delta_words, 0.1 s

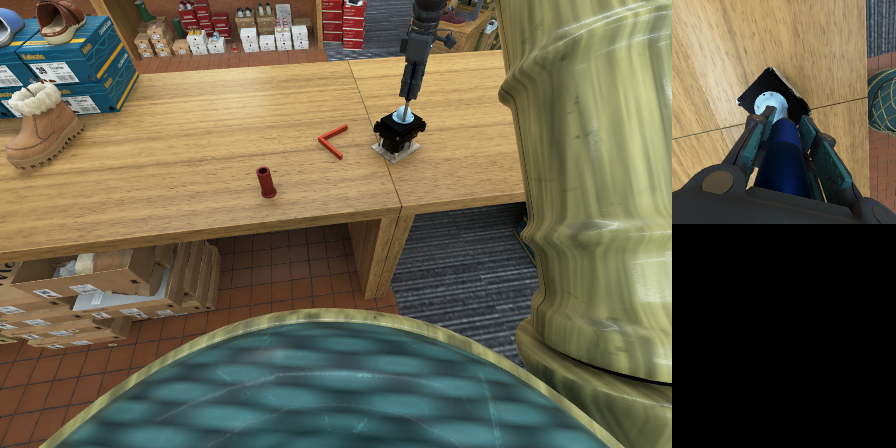R 218 421 799, 0 100 2, -37 2 -93, 31. Base. Camera 656, 0 81 59, 100 0 0

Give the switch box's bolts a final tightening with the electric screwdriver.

R left 1 tipaway 0 close 31 B500500500
